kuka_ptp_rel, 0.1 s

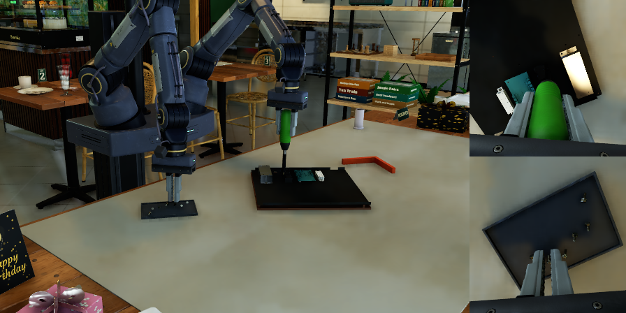R joints -21 54 -37 111 15 19 43, 434 -244 32, 4 -7 -100, -86 -52 1, 7. L joints -11 49 5 77 -26 61 -46, 554 100 174, -1 -1 -100, -96 -27 1, 31. Torso joints 531. Base. Camera 1395 -1073 546, -63 71 -30, 75 67 1

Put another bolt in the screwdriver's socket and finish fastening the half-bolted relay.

R: GRIP(8.5)
L: GRIP(0.4)
